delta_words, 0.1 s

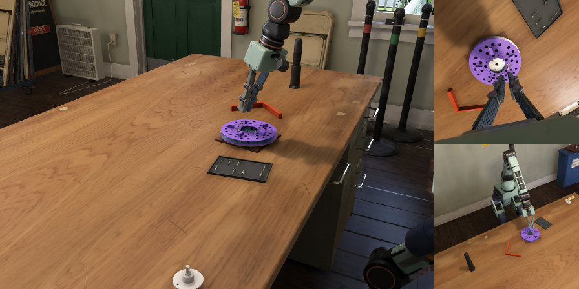R 86 398 1126, -30 94 13, -73 -14 -67, 11. Base. Camera 509, 0 42 91, 100 -1 0

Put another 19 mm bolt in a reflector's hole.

R left 5 up 10 near 22 tipnear 11 cw 7 tipright 4 B500500500
